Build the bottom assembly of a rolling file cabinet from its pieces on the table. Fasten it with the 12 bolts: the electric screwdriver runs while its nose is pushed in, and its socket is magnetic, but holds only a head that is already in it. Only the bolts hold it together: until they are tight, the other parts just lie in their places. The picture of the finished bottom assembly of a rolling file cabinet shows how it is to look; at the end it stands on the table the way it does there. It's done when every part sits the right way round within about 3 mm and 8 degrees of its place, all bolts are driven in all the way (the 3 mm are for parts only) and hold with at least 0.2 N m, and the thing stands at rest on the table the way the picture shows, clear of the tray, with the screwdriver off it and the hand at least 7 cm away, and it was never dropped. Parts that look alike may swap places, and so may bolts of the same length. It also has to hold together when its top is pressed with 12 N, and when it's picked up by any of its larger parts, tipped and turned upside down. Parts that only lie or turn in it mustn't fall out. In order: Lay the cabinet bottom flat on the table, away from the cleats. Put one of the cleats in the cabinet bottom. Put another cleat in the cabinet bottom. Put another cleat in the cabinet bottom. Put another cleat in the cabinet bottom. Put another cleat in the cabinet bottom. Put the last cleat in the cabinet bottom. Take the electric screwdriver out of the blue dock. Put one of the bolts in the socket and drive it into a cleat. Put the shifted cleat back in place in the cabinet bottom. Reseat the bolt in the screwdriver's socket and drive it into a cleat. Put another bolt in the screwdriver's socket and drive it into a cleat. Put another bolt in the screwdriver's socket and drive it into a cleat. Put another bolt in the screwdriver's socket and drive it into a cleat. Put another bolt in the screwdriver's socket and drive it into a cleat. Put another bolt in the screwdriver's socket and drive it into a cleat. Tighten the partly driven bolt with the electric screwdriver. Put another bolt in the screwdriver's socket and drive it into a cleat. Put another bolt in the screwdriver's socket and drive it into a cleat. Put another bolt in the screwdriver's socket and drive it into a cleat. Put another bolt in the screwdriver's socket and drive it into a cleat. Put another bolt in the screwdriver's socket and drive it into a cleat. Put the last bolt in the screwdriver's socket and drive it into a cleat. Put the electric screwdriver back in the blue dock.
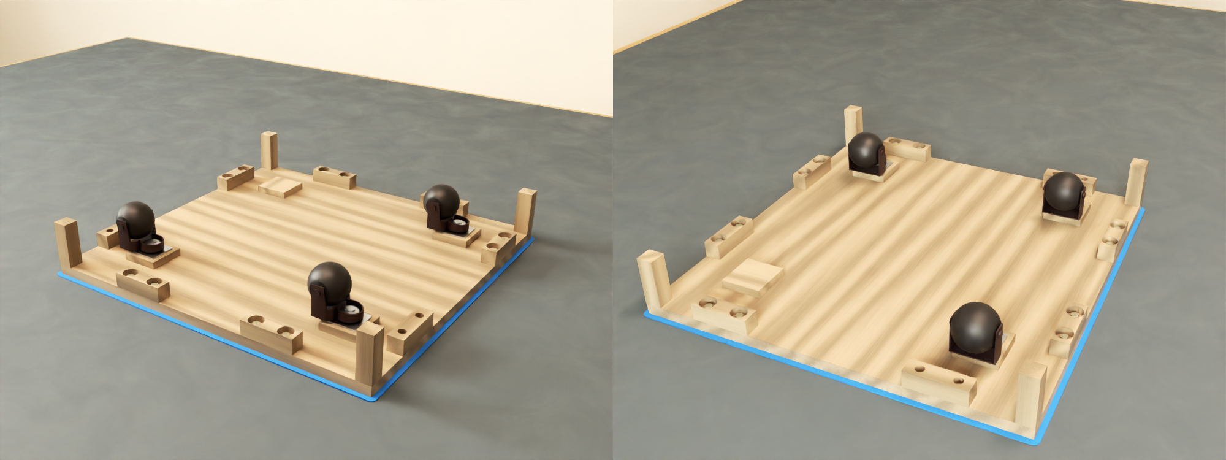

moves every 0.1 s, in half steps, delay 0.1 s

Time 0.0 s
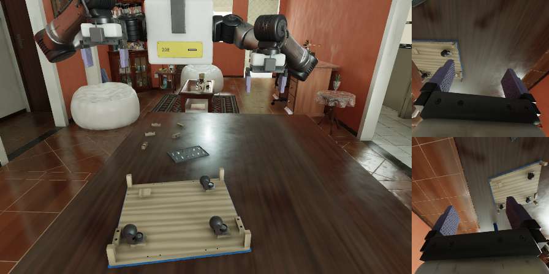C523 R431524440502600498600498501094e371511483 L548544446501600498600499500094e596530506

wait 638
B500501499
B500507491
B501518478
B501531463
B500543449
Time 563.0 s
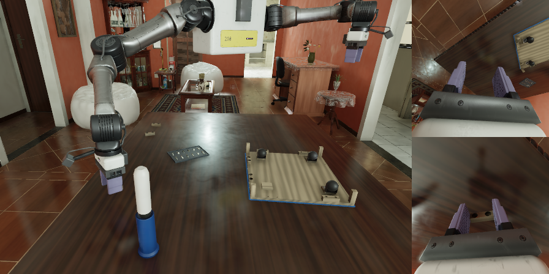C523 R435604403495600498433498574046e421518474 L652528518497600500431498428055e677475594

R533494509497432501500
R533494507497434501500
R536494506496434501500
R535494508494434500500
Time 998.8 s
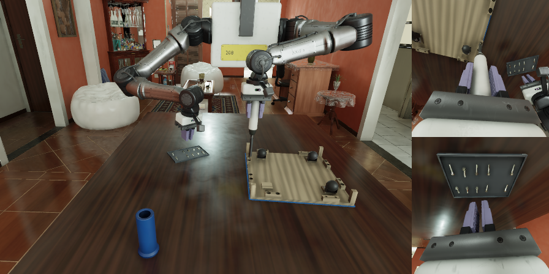C523 R484602485484597517421498439009e420550522 L546569459498600499400498500030e623499471

R499542508500510500500
R500530500500502500500
hold
hold
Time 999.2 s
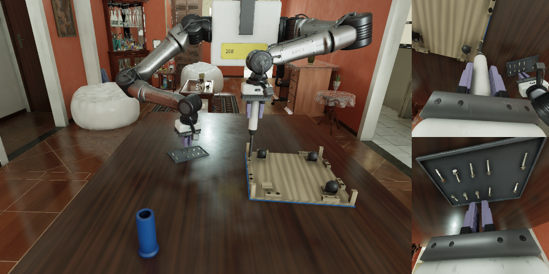C523 R483609488486597520414498449009e421552525 L546569459498600499400498500030e623499471

R500500500
hold
hold
hold
hold
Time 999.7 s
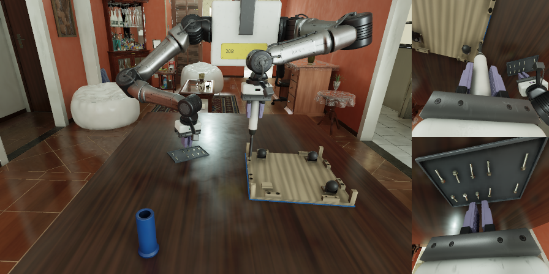C523 R483610488486597520414498449009e421552525 L546569459498600499400498500030e623499471

hold
hold
hold
hold
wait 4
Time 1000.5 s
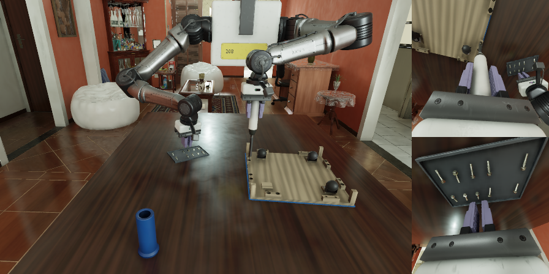C523 R483610488486597520414498449009e421552525 L546569459498600499400498500030e623499471

hold
hold
hold
hold
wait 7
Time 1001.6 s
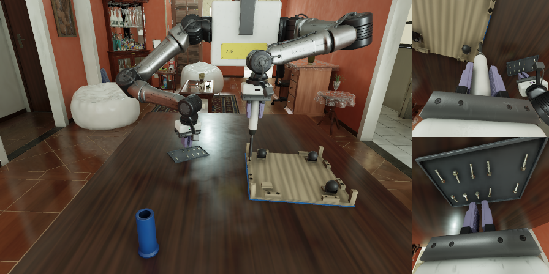C523 R483610488486597520414498449009e421552525 L546569459498600499400498500030e623499471

hold
hold
hold
hold
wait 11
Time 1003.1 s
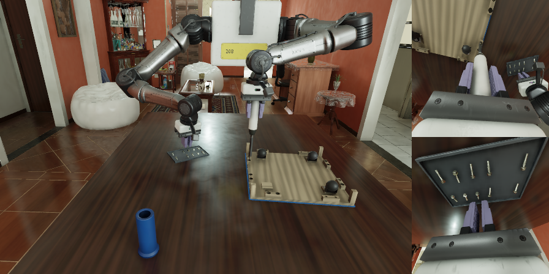C523 R483610488486597520414498449009e421552525 L546569459498600499400498500030e623499471

hold
hold
hold
hold
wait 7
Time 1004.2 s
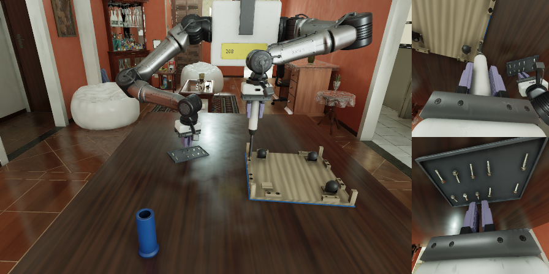C523 R483610488486597520414498449009e421552525 L546569459498600499400498500030e623499471

hold
hold
hold
hold
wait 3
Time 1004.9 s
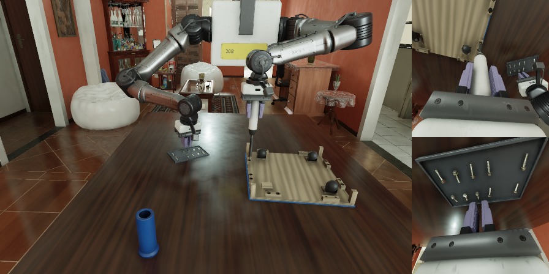C523 R483610488486597520414498449009e421552525 L546569459498600499400498500030e623499471

hold
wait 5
R500504500500502500500 L498500499
R502514501500504500500 L496506499
R502520501500506500500 L496508499
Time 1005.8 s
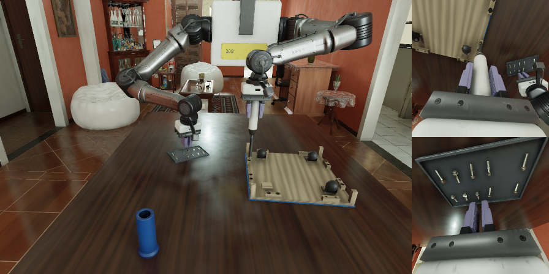C523 R483610488486597520414498450009e421552525 L546569459498600499400498500030e622499471

R501520503500506500500 L498506499
R502514501 L500500500
R500510500
R501508498
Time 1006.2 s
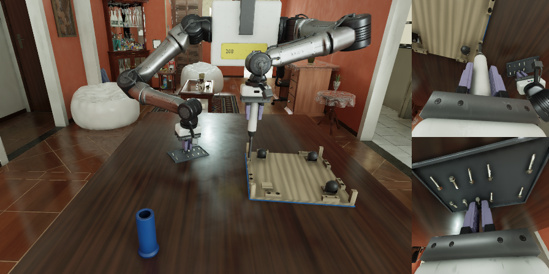C523 R483614488487597520412498453009e422554526 L545570459498600499400498500030e622500471

hold
R500504500500500500491
hold
hold
hold
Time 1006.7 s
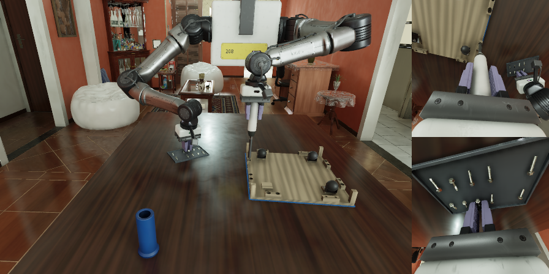C523 R483614488487597520412498453009e422554526 L545570459498600499400498500030e622500471

hold
hold
hold
hold
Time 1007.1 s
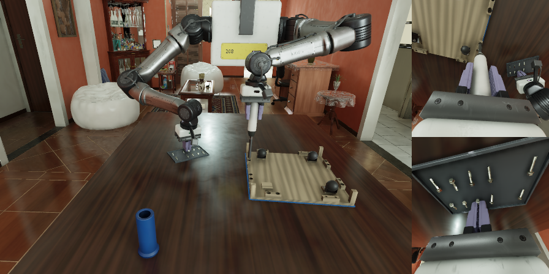C523 R483614488487597520412498453002e422554526 L545570459498600499400498500030e622500471

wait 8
L500500500
hold
L499502502
hold
L497502501
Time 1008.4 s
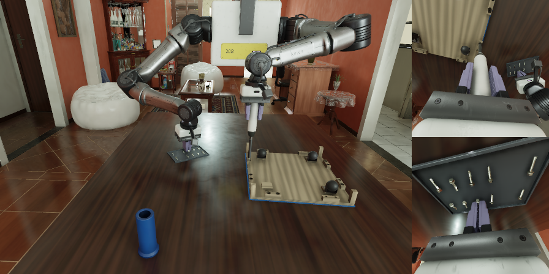C523 R483614488487597520412498453002e422554526 L545570459498600499400498500030e622500471

hold
L499502502
L501504503
L500504500
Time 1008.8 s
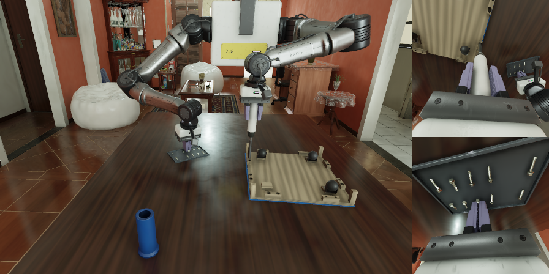C523 R483614488487597520412498453002e422554526 L545571459498600499400498500030e621500471

hold
hold
hold
L500498500501500503500
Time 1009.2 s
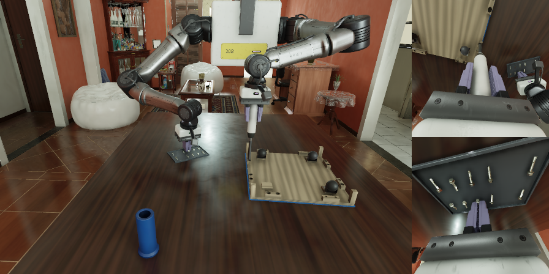C523 R483614488487597520412498453002e422554526 L545572459498600499400498500030e621501471

hold
hold
hold
R500502500
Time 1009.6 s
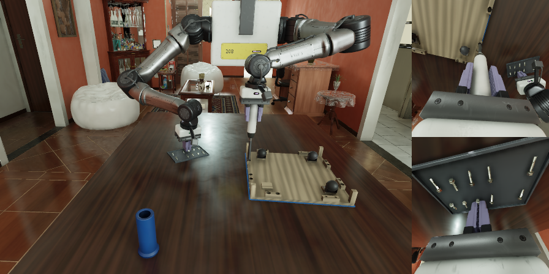C523 R483614488487597520412498453002e422554526 L545572459498600499400498500030e622501471

R499492502
R499478502
R498468499 L496500501
R496470499
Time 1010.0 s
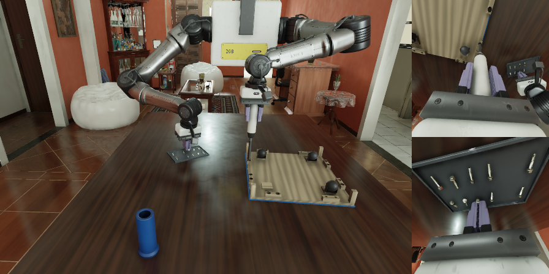C523 R483612488487597520412498453002e421553526 L545572459497600499400497500030e622501471

R498482499 L496502501
L496502501
R500498500 L496502501
L496502501
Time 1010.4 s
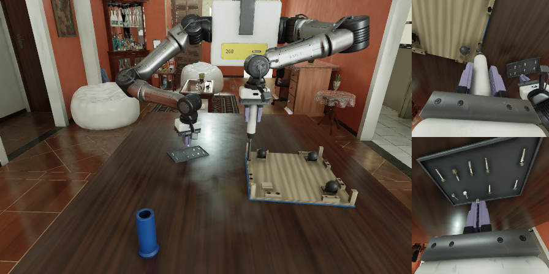C523 R483608488487597520412498453002e420552526 L545572459498600499400498500030e621501471

L496502501
L496502499
L498502499
hold
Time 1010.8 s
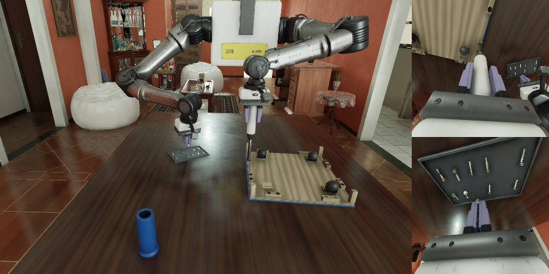C523 R483608488487597520412498453002e420552526 L545573459499600499400499500030e620501471

hold
hold
hold
hold
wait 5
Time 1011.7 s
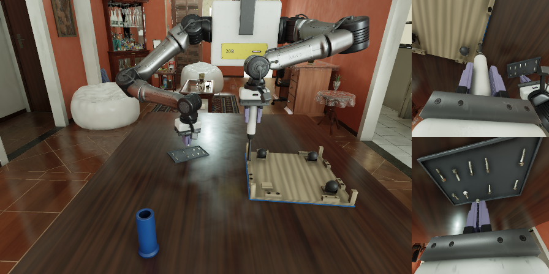C523 R483608488487597520412498453002e420552526 L545573459499600499400499500030e620502471

hold
hold
hold
hold
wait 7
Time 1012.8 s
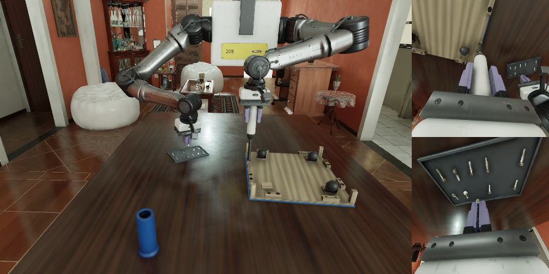C523 R483608488487597520412498453002e420552526 L545573459499600499400499500030e620502471

hold
hold
hold
hold
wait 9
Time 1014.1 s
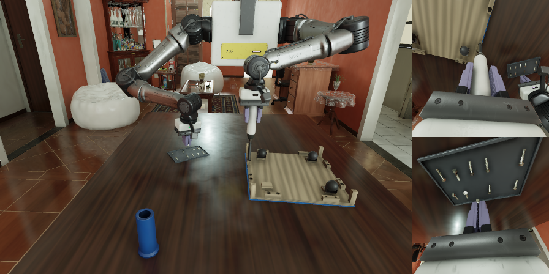C523 R483608488487597520412498453002e420552526 L545573459499600499400499500030e620502471

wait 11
L502504501
L504508499
L504510499
L503510499
L500508500
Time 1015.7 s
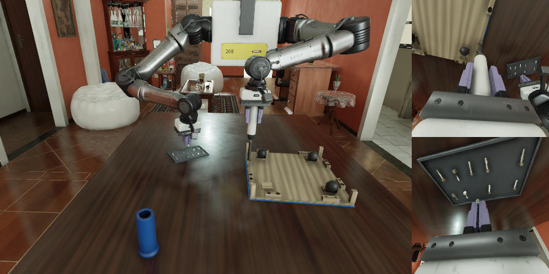C523 R483608488487597520412498453002e420552526 L545573459498600499400498500030e621502471

hold
hold
hold
L500508500
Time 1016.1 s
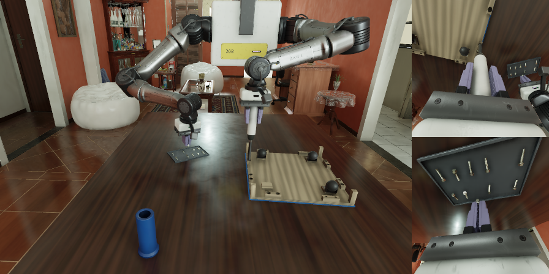C523 R483608488487597520412498453002e420552526 L545573459498600499400498500030e621502471

hold
hold
L497506501
hold
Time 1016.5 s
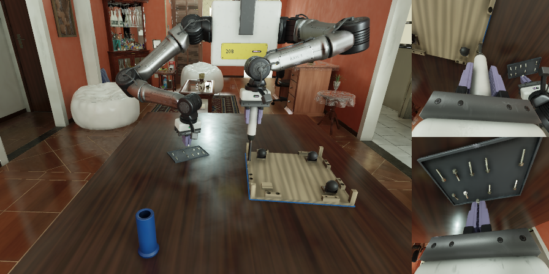C523 R483608488487597520412498453002e420552526 L545574459498600500400498500030e621502471

hold
hold
hold
L500508500
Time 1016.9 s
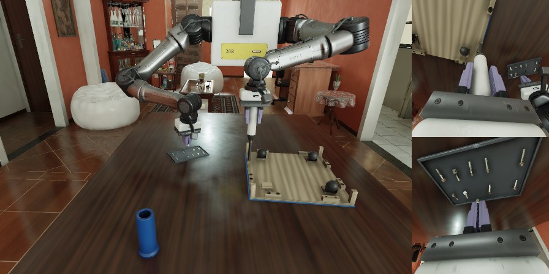C523 R483608488487597520412498453002e420552526 L545574459499600499400499500030e621502471

hold
hold
hold
hold
